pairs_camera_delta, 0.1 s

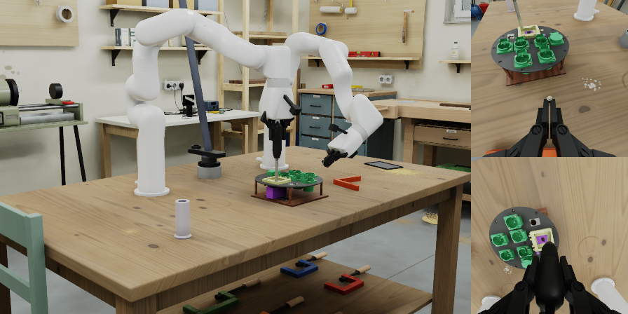R 139 -80 1863, -1 99 16, -84 8 -53, 31. L 351 13 2122, -72 62 -30, -49 -16 85, 2. Camera 498, 0 -98 -18

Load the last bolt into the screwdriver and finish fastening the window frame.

R: position x=-1 y=+5 z=+1 rotation rx=-0.1 ry=+0.2 rz=-0.1 grip=-31 | L: position x=-22 y=+3 z=-32 rotation rx=-2.5 ry=-0.8 rz=+4.4 grip=-2
